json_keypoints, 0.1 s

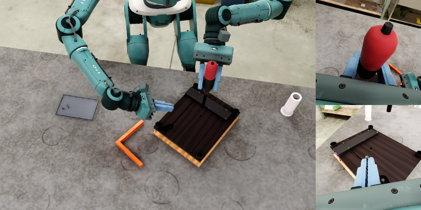R 587 -41 877, -1 91 -42, 97 12 22, 2. L 644 61 1069, 83 -23 -51, -27 -96 0, 34. Base. Camera 1181 -144 1830, -54 6 -84, 10 100 0
{"right": {"points": [588.2, -149.4, 927.6, 576.0, -41.8, 874.9, 597.1, -39.3, 879.7]}, "left": {"points": [544.7, 88.6, 1130.2, 636.4, 34.7, 1068.5, 651.2, 86.5, 1068.7]}, "base": [0.0, 0.0, 0.000]}

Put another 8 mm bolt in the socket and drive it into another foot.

{"right": {"points": [592.8, -106.4, 925.1, 597.9, 7.5, 886.3, 617.7, 5.6, 888.5]}, "left": {"points": [546.1, 84.3, 1120.4, 641.4, 41.3, 1059.6, 649.7, 70.1, 1059.7]}, "base": [-0.1, 0.0, 0.000]}
